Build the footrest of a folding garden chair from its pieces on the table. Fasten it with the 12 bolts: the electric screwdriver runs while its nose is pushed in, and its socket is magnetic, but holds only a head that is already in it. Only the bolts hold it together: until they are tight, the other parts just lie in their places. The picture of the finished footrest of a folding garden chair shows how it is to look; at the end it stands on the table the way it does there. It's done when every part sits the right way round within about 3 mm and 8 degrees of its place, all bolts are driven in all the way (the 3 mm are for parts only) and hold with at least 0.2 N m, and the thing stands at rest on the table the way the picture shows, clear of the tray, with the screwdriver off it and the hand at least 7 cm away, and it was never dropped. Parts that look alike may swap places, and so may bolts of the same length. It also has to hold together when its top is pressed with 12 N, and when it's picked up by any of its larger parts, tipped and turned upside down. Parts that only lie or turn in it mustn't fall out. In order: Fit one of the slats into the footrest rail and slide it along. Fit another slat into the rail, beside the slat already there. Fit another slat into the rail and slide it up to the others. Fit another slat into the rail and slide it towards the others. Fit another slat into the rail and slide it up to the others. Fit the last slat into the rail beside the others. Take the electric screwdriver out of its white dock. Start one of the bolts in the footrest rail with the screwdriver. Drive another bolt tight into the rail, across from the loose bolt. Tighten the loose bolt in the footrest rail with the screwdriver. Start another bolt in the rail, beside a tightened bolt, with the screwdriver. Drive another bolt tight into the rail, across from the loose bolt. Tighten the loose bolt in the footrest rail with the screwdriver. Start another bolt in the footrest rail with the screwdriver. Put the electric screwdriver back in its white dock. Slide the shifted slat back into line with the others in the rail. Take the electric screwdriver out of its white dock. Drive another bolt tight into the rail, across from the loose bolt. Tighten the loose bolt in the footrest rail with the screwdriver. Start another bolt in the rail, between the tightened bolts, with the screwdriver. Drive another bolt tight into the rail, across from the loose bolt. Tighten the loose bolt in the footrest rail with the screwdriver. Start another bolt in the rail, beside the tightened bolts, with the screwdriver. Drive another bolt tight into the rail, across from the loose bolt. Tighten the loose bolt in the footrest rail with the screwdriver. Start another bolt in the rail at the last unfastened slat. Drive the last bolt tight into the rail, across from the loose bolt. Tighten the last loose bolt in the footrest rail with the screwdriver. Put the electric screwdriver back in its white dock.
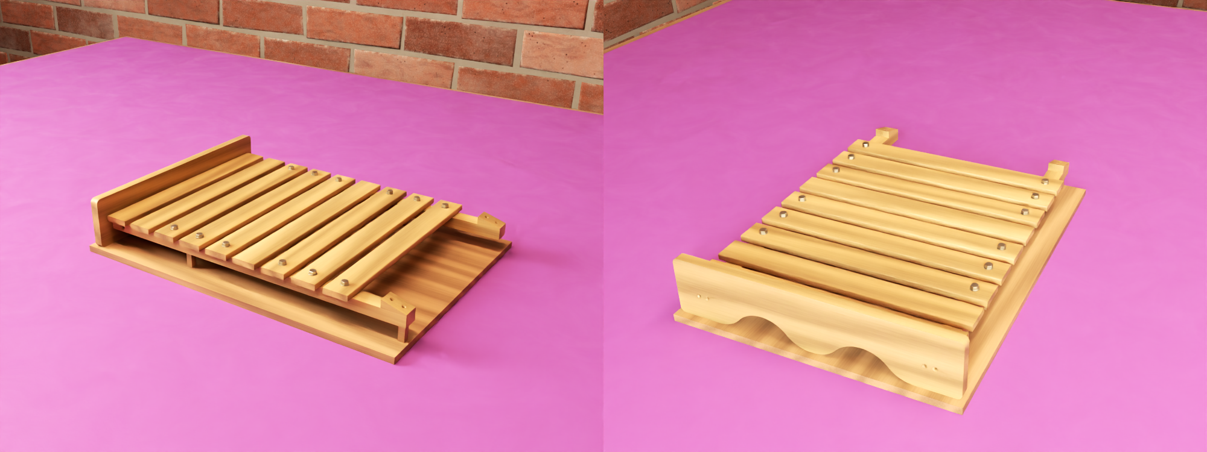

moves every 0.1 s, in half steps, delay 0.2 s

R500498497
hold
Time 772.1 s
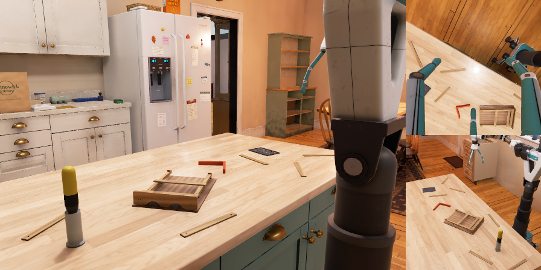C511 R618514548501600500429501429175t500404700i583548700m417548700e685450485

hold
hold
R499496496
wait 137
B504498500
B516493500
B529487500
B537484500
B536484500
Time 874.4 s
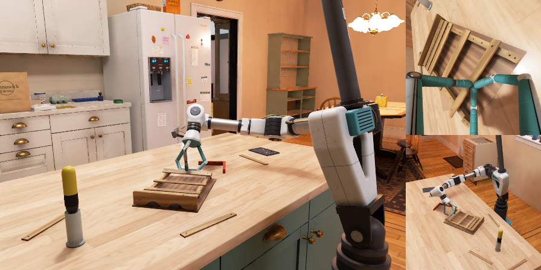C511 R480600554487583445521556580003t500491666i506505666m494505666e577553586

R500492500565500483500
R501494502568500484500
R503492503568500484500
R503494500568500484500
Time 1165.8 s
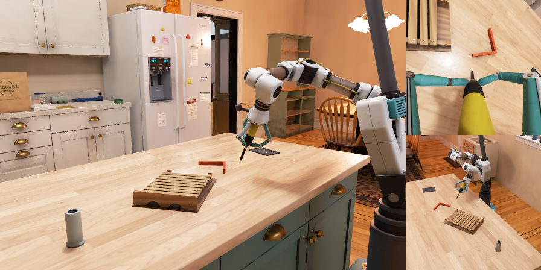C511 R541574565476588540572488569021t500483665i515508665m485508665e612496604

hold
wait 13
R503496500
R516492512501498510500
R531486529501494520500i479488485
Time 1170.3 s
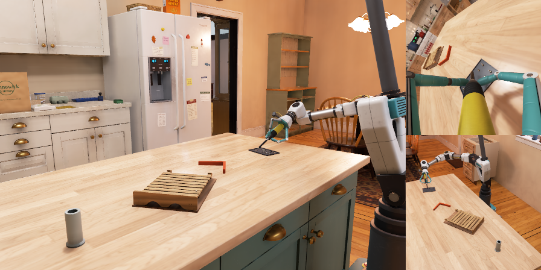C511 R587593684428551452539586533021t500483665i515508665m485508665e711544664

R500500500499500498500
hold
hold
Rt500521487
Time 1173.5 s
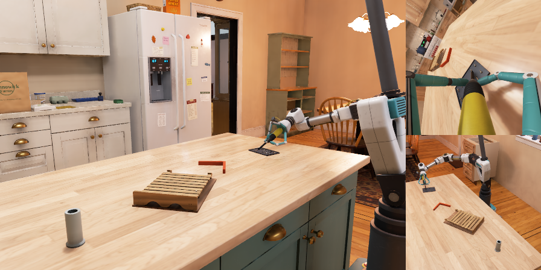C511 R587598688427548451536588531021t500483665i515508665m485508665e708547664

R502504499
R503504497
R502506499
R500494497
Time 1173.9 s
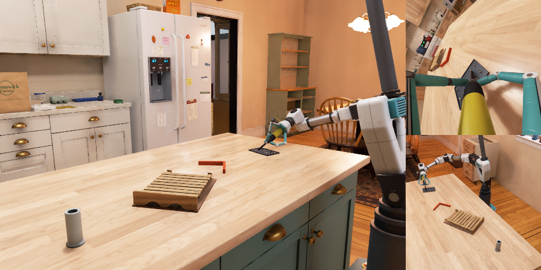C511 R587598688427547451536588531021t500483665i515508665m485508665e708548664

Rt500521487
hold
Rt500522486
hold
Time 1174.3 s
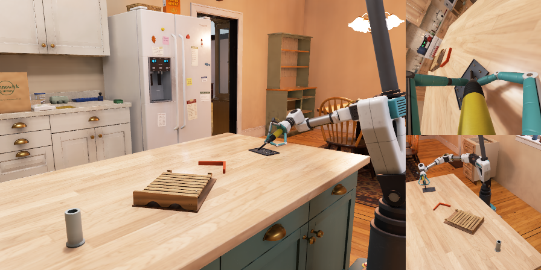C511 R587599688427547451536588531021t500483665i515508665m485508665e708548664

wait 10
R499496496
R498498494
R492498491
R491498489
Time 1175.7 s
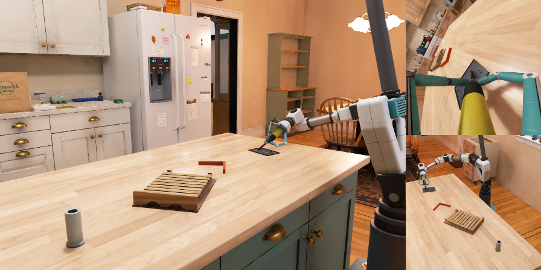C511 R587598688427547451536588531021t500483665i515508665m485508665e708548664

R488498489
R488498489
R487498488
R488498486
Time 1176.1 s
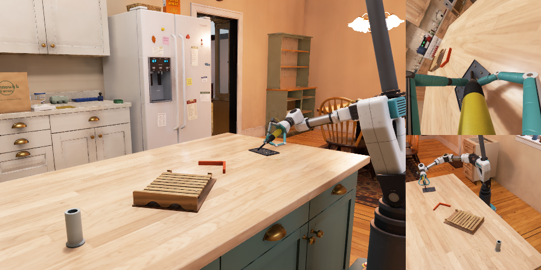C511 R585598686427547451536588531021t500483665i515508665m485508665e707548664

R488498486
R490498488
R492498491
R493498492
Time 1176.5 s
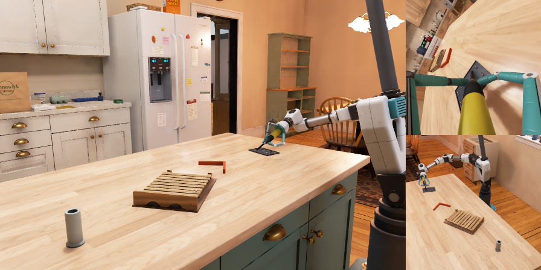C511 R583599685427547451536588531021t500483665i515508665m485508665e706548664

hold
R496498495
hold
R499498496499502496500
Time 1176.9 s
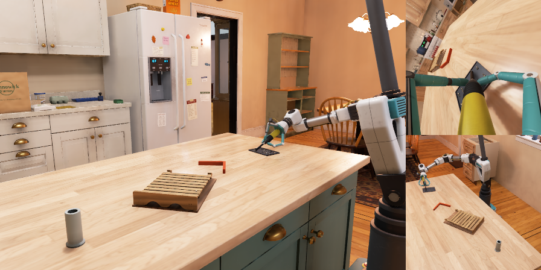C511 R582599684427547451536588531021t500483665i515508665m485508665e706548664

R502498499492506491500
R506498500487510488500
R504496502490508488500
R503496500
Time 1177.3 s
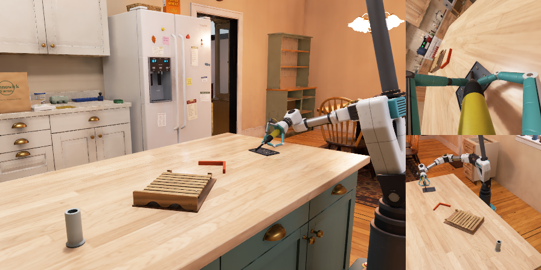C511 R582599684427547451538588527021t500483665i515508665m485508665e706548664

R499496496
R496498493
R496498493502500499500
R496498493
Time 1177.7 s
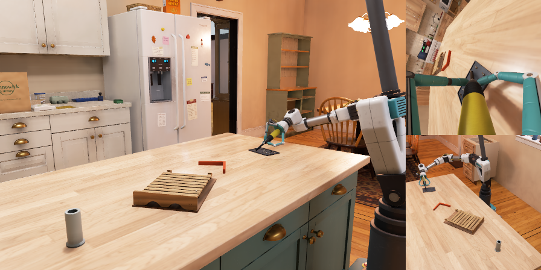C511 R582599685427548451542588523021t500483665i515508665m485508665e706548664

R498496494
R498494494
R496492495
hold
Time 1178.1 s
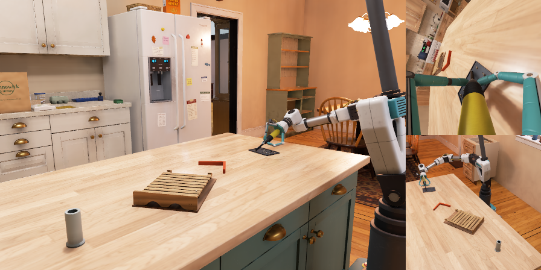C511 R582599684427547451542588522021t500483665i515508665m485508665e706548664

R499492498
R502490499t500521487m525483481
R504490502
R508488501m525482480
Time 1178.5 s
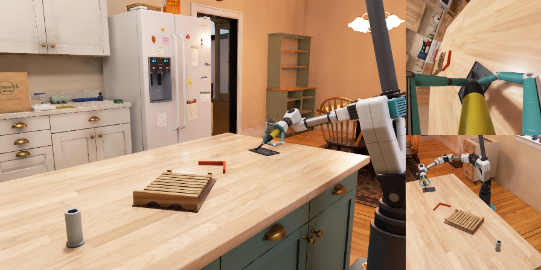C511 R582598684427548451542588523021t500483665i515508665m485508665e705548664

R510488499
R512486495
R512484490
R511486488
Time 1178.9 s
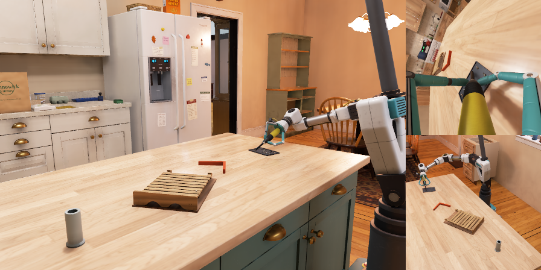C511 R583597684427548451542588523021t500483665i515508665m485508665e707547664

R508490491
hold
R502496496
hold
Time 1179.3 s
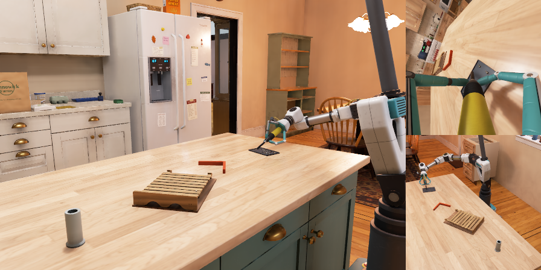C511 R584596683427548451542588523021t500483665i515508665m485508665e709546664

hold
hold
hold
hold
hold
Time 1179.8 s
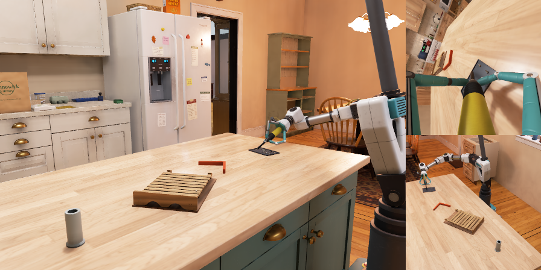C511 R584596683427548451542588523021t500483665i515508665m485508665e709546664

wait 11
R500490497
R500474497
R502454499
R502434499
R503428497e500472503
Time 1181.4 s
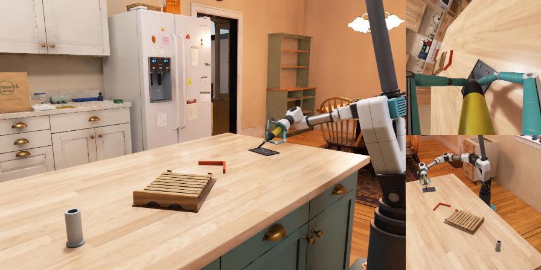C511 R584595683427548451542588523021t500483665i515508665m485508665e709546664

R502436496
R500452497
R500472497
hold
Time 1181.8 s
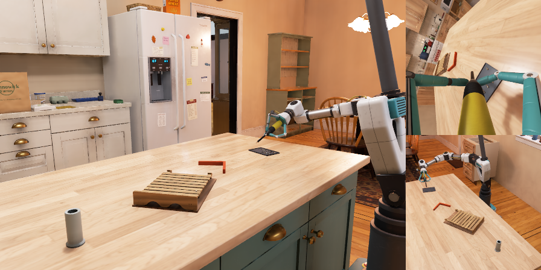C511 R585584683427548451542588523021t500483665i515508665m485508665e710541664

hold
hold
hold
hold
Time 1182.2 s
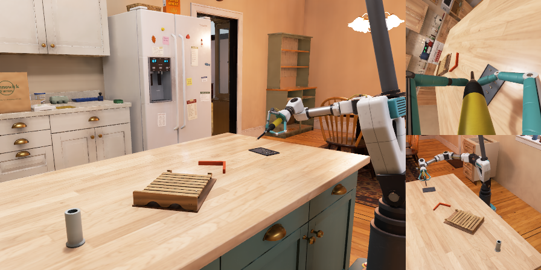C511 R585582683427548451542588523021t500483665i515508665m485508665e710540664

hold
B500505500
B500514500
B500524500
B500533500
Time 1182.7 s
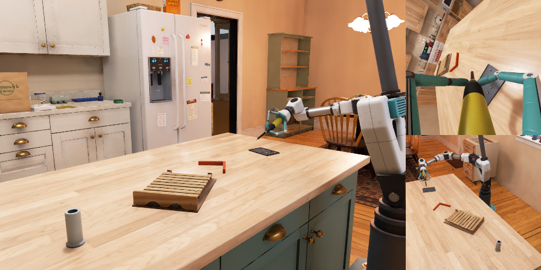C511 R584582683427547451542588522021t500483665i515508665m485508665e708540663

B500542499
B500548499
B500553500
B500558500
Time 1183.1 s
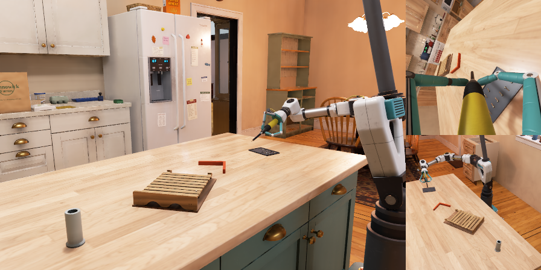C511 R573581671427548451542588523021t500483665i515508665m485508665e696540651

B500563499
B500567499
B500570500
B500571500
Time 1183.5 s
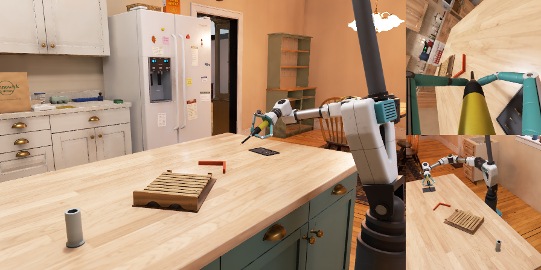C511 R555582654427548451542588522021t500483665i515508665m485508665e678540632

B500571500
B500569499
B500565499
B500560500
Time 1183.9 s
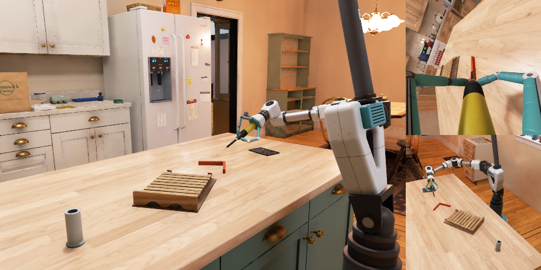C511 R533581631427548451542588523021t500483665i515508665m485508665e656540610

B500555500
B500549499
B500543499
B500535500
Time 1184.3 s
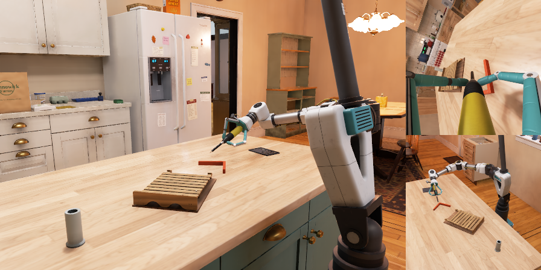C511 R517582616427548451542588523021t500483665i515508665m485508665e643541596

B500527500
B500517500
B500507500
hold
